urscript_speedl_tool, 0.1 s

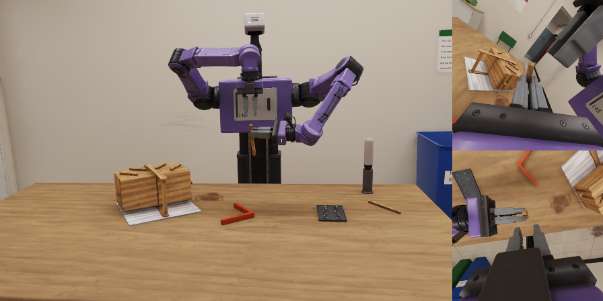R 86 203 1573, 0 100 0, -99 0 13, 24. L 97 277 1558, -97 0 24, 22 -46 86, 8. Base. Camera 1324, -1 21 98, 100 4 0

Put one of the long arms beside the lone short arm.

speedl(in_tool([0.000, 0.000, 0.000, 0.00, 0.00, 0.00]), a=5) # right
rq_move(191) # right
speedl(in_tool([0.013, -0.032, -0.002, 0.12, 0.06, -1.21]), a=5) # left
rq_move(255) # left
set_base([0.000, 0.000, 0.00])
